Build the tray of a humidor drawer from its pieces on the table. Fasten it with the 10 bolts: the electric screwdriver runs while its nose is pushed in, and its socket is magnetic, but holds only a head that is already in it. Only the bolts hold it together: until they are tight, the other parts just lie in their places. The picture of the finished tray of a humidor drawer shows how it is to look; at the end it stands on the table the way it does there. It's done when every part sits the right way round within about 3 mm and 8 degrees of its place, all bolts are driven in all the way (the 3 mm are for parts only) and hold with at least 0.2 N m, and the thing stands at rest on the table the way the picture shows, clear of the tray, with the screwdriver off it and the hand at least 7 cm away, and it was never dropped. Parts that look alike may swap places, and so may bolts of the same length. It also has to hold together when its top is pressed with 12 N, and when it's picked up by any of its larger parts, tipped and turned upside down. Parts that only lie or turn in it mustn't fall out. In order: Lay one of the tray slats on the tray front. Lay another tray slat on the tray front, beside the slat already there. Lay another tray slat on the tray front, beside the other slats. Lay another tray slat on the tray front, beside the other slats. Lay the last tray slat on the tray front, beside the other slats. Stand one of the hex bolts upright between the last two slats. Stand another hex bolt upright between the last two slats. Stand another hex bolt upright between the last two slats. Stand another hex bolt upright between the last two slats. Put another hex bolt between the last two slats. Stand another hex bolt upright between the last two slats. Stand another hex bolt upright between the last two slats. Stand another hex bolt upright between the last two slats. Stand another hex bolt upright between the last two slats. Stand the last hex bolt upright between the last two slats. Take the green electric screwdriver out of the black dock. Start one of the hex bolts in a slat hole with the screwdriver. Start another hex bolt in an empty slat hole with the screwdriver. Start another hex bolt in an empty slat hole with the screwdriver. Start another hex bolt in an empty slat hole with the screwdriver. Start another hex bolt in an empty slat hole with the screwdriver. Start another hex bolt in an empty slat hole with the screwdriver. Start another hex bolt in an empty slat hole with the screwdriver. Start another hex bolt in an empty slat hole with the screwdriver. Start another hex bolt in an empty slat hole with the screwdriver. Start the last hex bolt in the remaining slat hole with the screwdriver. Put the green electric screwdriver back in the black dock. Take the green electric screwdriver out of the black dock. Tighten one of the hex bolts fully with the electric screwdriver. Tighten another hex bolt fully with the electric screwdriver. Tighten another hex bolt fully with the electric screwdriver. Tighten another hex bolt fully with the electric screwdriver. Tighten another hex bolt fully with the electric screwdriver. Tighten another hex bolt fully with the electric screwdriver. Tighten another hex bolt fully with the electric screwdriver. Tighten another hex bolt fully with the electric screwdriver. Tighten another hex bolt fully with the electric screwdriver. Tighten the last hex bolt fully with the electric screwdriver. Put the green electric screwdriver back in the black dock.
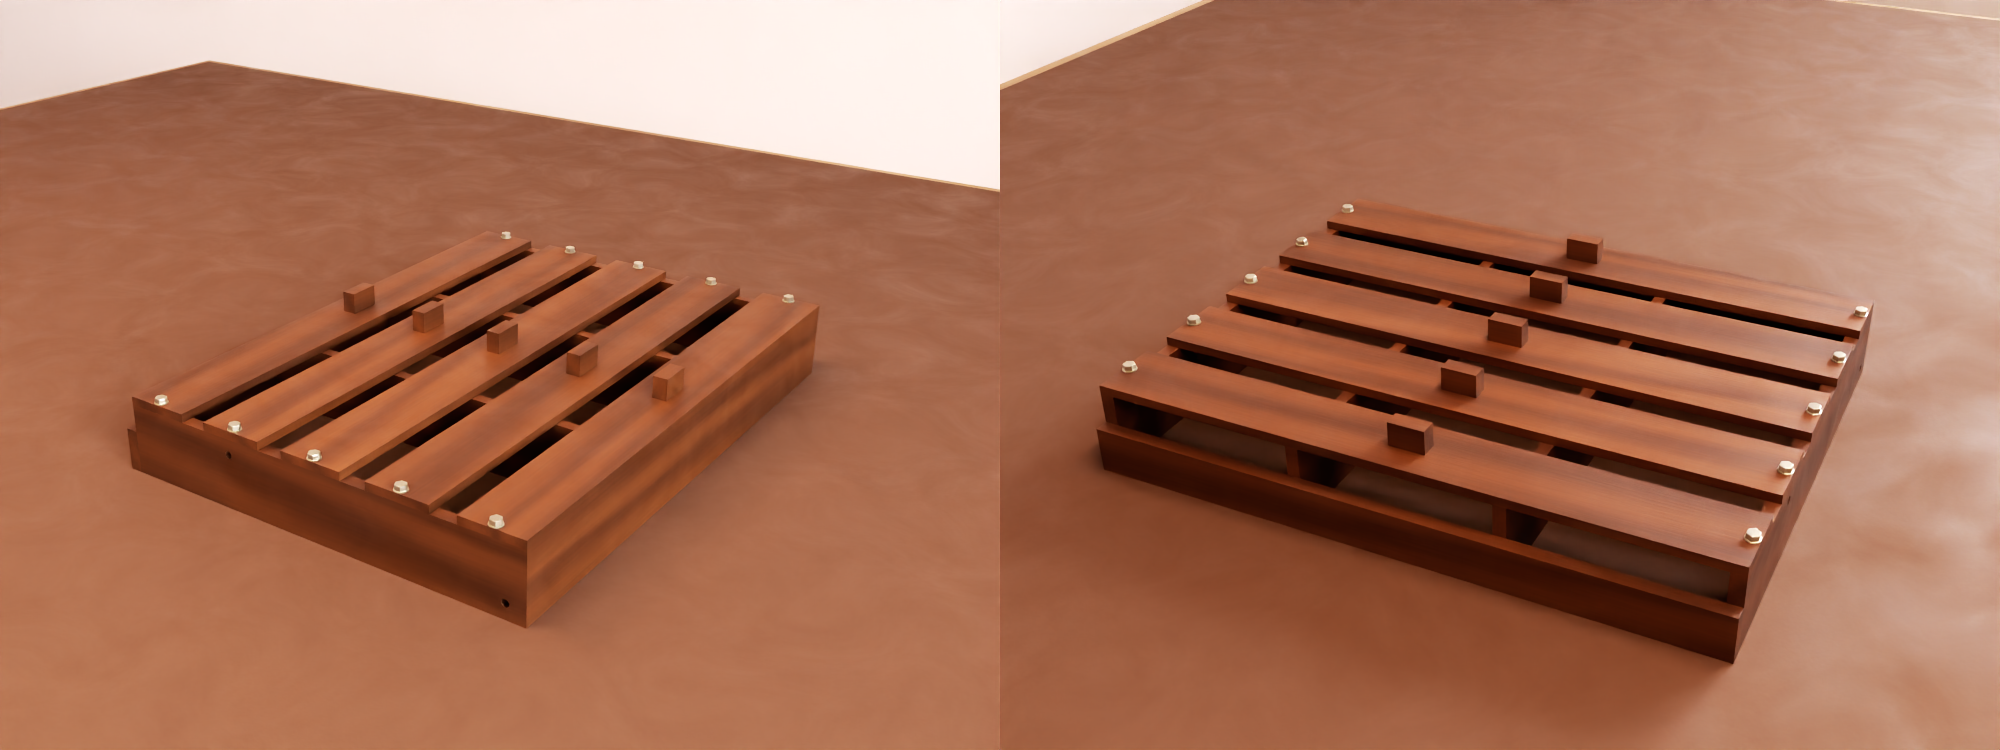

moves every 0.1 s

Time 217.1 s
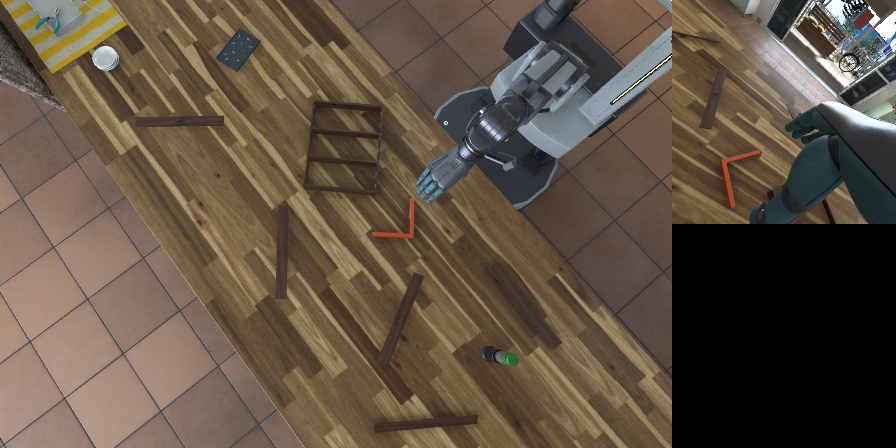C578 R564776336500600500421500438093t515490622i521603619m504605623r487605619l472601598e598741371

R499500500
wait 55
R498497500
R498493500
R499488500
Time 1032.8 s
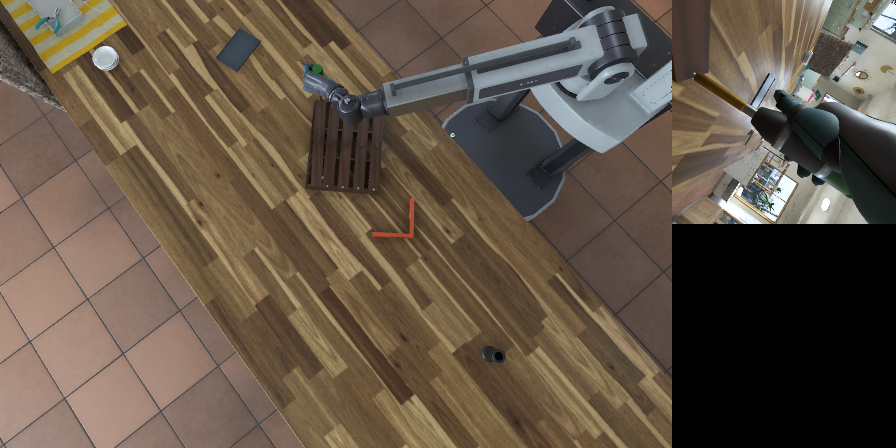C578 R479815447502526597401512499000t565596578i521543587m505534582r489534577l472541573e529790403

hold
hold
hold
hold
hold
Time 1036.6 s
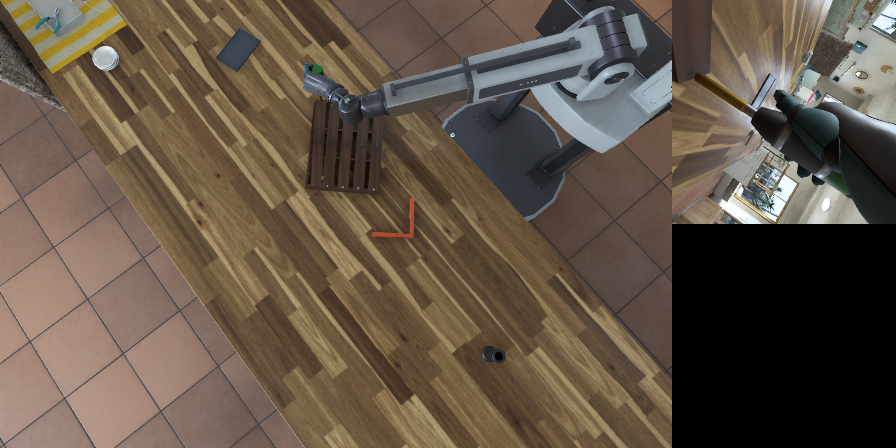C578 R479816447502526596401512499000t565596578i521543587m505534582r489534577l472541573e529790403

hold
hold
hold
hold
hold
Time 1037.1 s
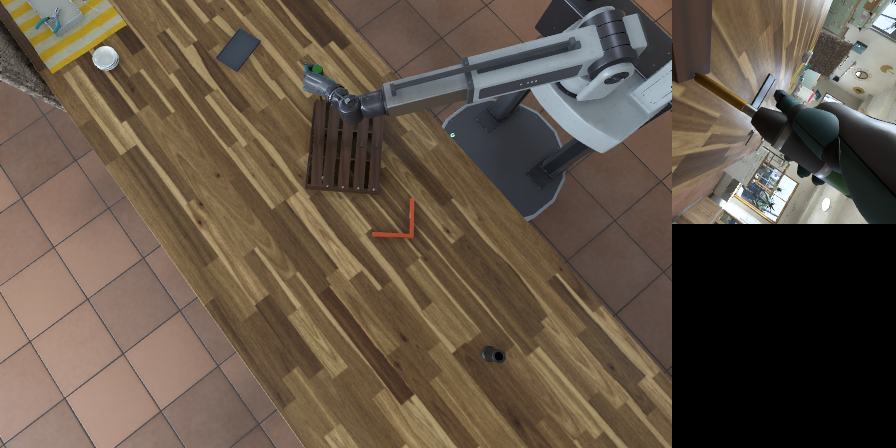C578 R479816447502526596401512499000t565596578i521543587m505534582r489534577l472541573e529790403

hold
hold
R500499499500500500500
hold
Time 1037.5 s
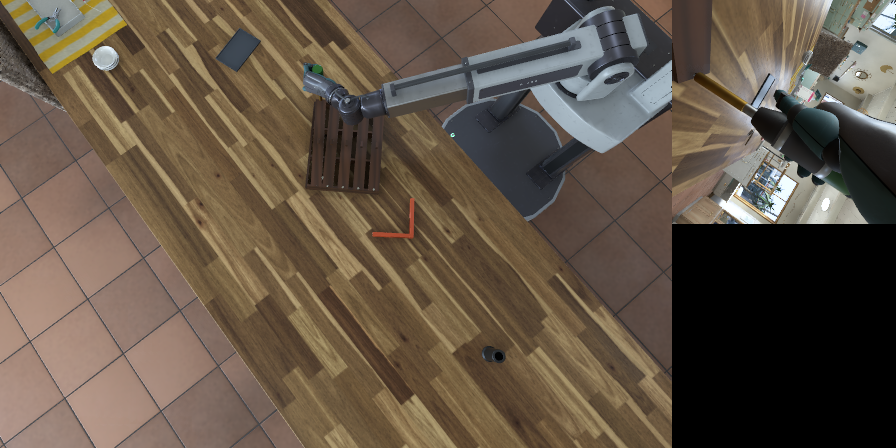C578 R479816447502526597401512499000t565596578i521543587m505534582r489534577l472541573e529790403

hold
hold
hold
R499499499500500499500
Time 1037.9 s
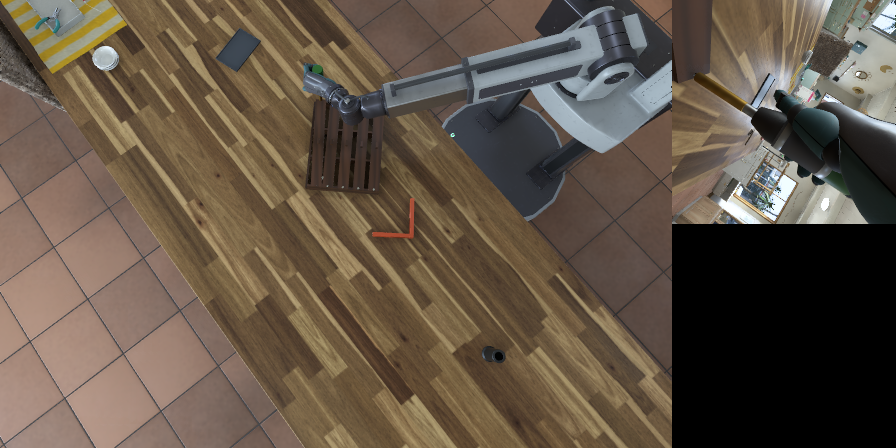C578 R479816447502526597401512499000t565596578i521543587m505534582r489534577l472541573e530790403

R497499498501500497500
R494499496502500494500
R490499494504500491500
R487499493506500489500
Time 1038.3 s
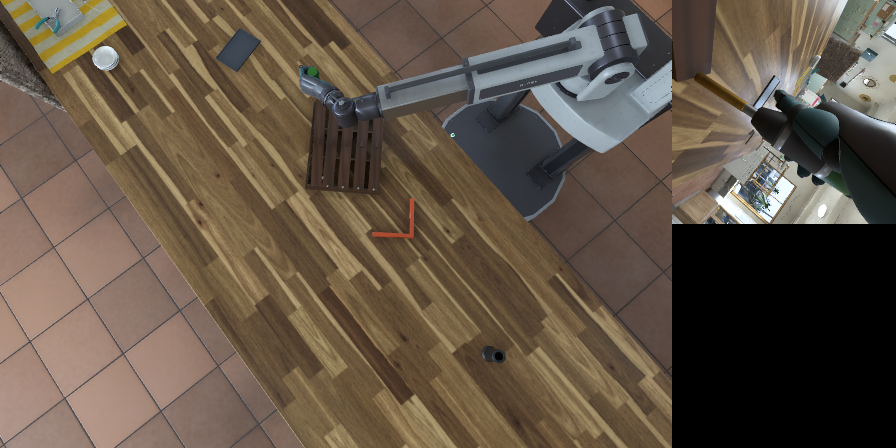C578 R476815446505520598402521500000t565596578i521543587m505534582r489534577l472541573e526790401

R486499492506500487500
R485500492507500486500
R485501492507500486500
R486502493506500487500
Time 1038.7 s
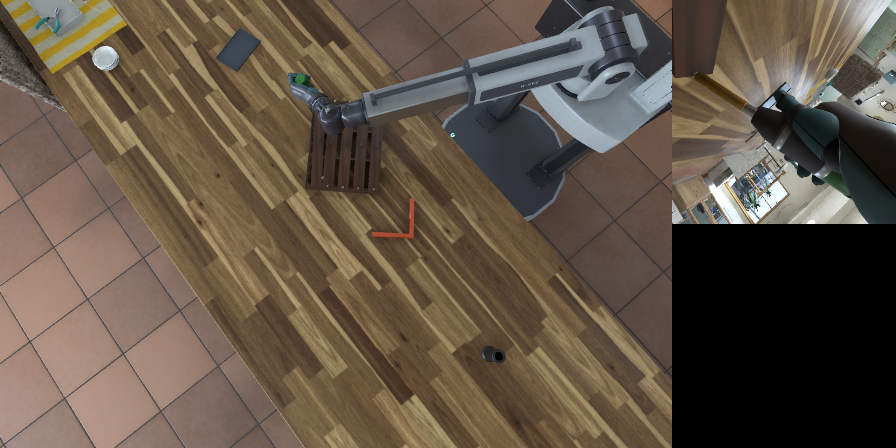C578 R470815442508509599408540504000t565596578i521543587m505534582r489534577l472541573e516791397

R489502494505500489500
R492501495504500492500
R495498497502500496500
R497496499
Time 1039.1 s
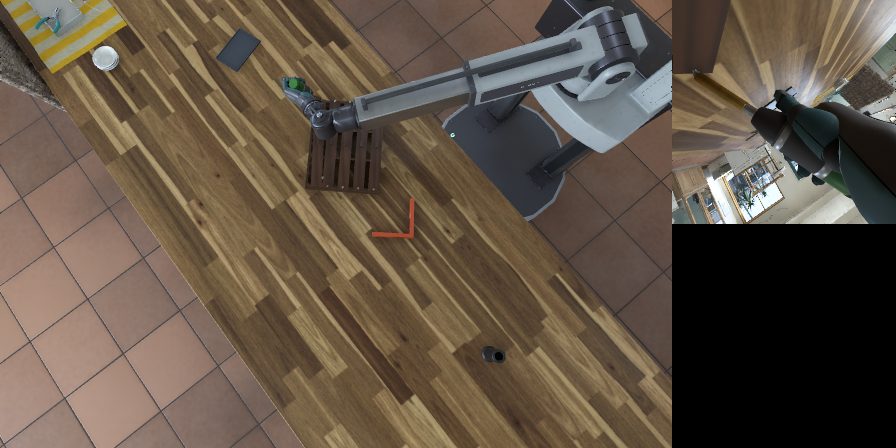C578 R467815441508503600413548506000t565596578i521543587m505534582r489534577l472541573e510792394

R501495500499500502500
R504496501497500504500
R506496502496500505500
R507496503496500507500
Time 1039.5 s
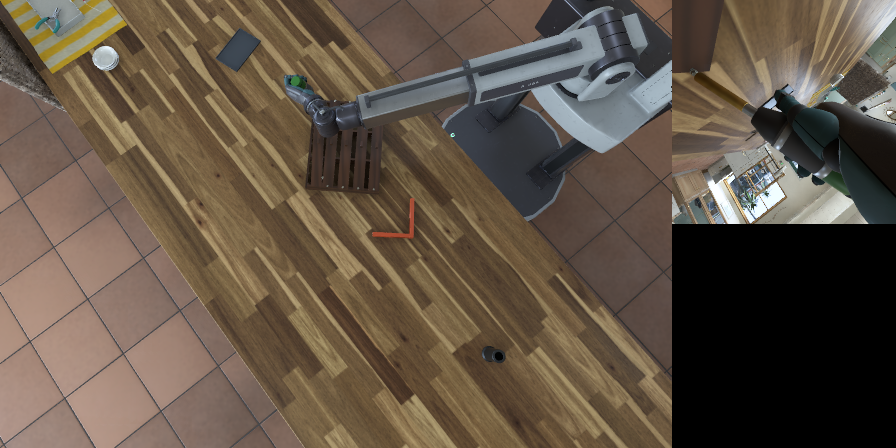C578 R469814442508507599410543504000t565596578i521543587m505534582r489534577l472541573e512790395

R510496505495500510500
R513496506493500513500
R516495507492500514500
R516494507492500514500
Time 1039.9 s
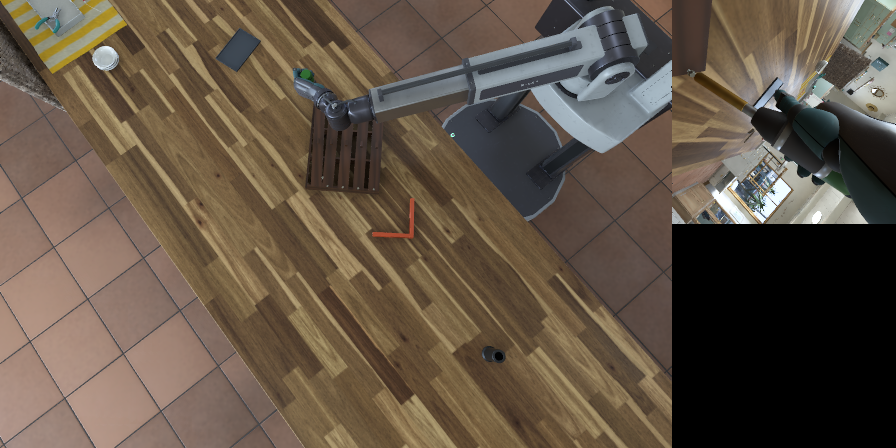C578 R475813444506518598403526501000t565596578i521543587m505534582r489534577l472541573e520788399

R514495507493500513500
R511497505494500510500
R507498503496500507500
R504498502498500504500
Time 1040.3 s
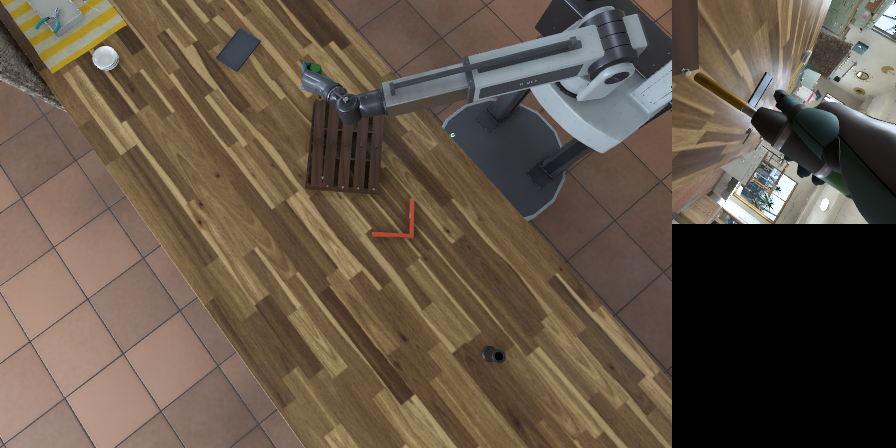C578 R479812446503525597401512500000t565596578i521543587m505534582r489534577l472541573e528787402

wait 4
R500500499499500500500
hold
R500499500
hold
hold
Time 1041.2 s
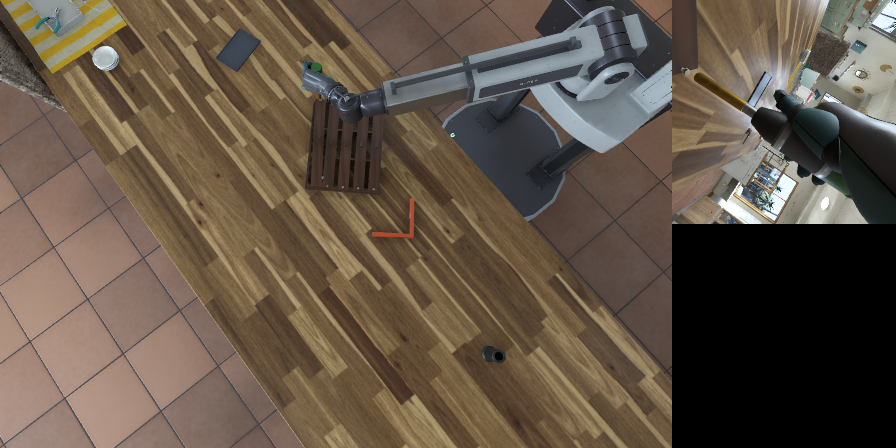C578 R479812447503526597401512499000t565596578i521543587m505534582r489534577l472541573e529787403

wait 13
R500499497
R500497492500499500500
R500495484500497500500
R500493474499495500500
